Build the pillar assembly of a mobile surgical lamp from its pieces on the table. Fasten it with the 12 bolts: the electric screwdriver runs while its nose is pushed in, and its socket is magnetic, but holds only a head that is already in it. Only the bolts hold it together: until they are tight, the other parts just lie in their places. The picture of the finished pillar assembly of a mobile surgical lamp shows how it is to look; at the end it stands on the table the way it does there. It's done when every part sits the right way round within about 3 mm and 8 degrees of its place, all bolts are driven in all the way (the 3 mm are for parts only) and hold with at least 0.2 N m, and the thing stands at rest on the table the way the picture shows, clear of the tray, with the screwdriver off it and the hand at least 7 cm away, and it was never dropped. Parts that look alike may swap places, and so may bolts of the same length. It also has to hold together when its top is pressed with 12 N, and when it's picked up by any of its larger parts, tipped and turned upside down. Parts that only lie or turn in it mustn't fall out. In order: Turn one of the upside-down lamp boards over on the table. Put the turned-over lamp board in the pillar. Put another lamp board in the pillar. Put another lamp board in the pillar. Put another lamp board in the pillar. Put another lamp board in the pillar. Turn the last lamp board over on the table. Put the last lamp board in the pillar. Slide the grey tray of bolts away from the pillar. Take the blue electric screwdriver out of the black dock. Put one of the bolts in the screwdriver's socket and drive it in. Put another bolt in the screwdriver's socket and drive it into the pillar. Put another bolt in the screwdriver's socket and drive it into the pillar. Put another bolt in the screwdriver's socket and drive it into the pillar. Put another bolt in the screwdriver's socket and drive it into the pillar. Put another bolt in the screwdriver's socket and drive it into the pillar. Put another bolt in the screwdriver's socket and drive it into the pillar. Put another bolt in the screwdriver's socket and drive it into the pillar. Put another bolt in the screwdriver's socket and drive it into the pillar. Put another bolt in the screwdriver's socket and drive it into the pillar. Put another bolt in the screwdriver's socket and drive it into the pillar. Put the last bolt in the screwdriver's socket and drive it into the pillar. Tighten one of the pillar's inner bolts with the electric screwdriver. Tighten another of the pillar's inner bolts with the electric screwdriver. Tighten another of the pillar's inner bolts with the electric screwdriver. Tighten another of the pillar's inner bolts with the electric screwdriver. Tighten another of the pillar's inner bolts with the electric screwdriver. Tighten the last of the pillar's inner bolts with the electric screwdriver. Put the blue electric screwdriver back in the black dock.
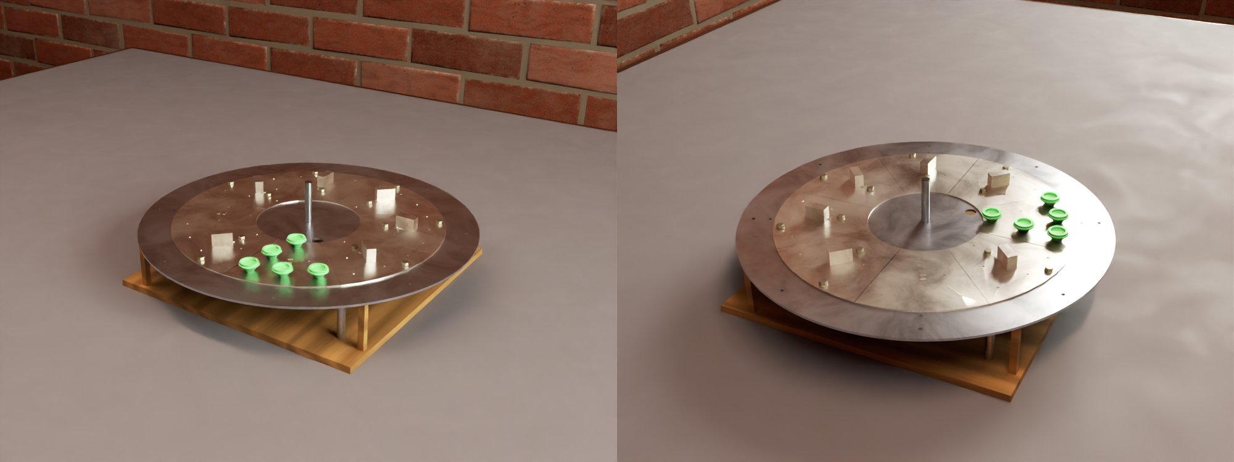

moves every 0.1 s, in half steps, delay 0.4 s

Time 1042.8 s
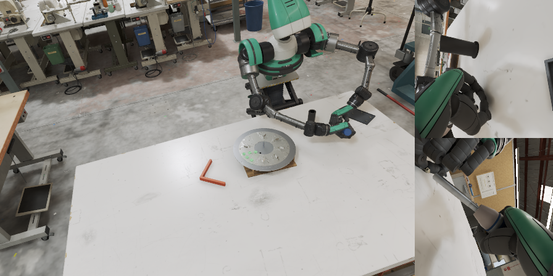C541 R648753513568559456574444539000t535564603i520537569m506536569r491532564l478530562e543736585 L642766548490585448598500481000t518461606i519448608m507455562r490457556l478458551e702704640

R501502504m499506488
R501500504i501506487
R501500504
R501502504
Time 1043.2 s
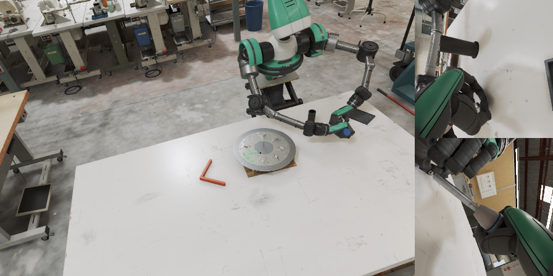C541 R647754514568559455574445539000t535564603i520537569m506536569r491532564l478530562e542737585 L642766548490585448598500481000t518461606i519448608m507455562r490457556l478458551e702704640

R504502505
R502502506m500507488 Lt500494497
R502504506
R504504507
